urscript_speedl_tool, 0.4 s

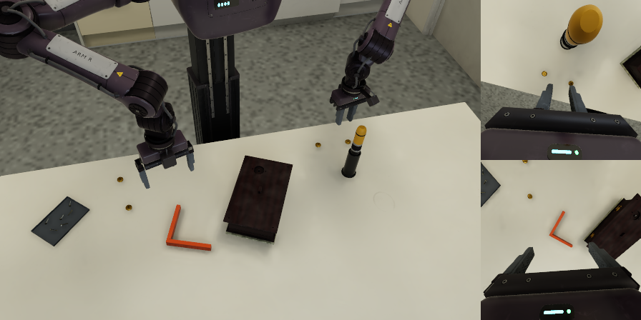R -188 843 656, 0 100 0, 89 0 46, 110. L 325 943 955, 0 100 0, -91 0 -41, 32. Base. Camera 1100, -1 77 64, 100 1 0

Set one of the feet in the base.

speedl(in_tool([0.000, 0.001, 0.000, 0.00, 0.00, 0.00]), a=5) # right
rq_move(0) # right
speedl(in_tool([-0.032, -0.126, 0.160, 0.02, 0.00, -0.39]), a=5) # left
rq_move(182) # left
set_base([0.000, 0.000, 0.000])
